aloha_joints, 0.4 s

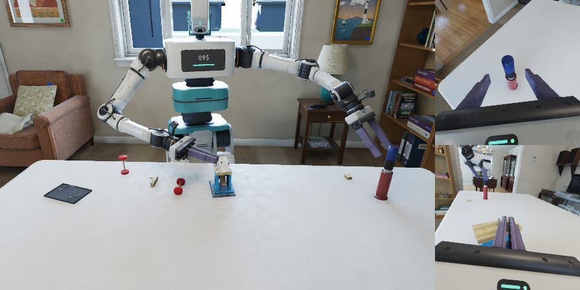R joints 19 42 -50 102 -59 7 -79, 520 -40 132, 62 77 -15, 78 -63 -2, 6. L joints 76 54 -80 62 -129 51 -131, 700 552 187, 62 35 -71, 48 -88 -1, 89. Torso joints 381. Base. Camera 1511 -280 642, -89 22 -40, 24 97 0
[1.324, 0.943, -1.398, 1.076, -2.260, 0.886, -2.286, 0.70, 0.339, 0.739, -0.880, 1.781, -1.035, 0.115, -1.376, 0.05, 0.381, 0.000, 0.000, 0.000]

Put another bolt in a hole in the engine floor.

[1.324, 0.941, -1.398, 1.074, -2.260, 0.885, -2.286, 0.70, 0.320, 0.723, -0.857, 1.768, -1.036, 0.134, -1.395, 0.00, 0.381, 0.000, 0.000, 0.000]
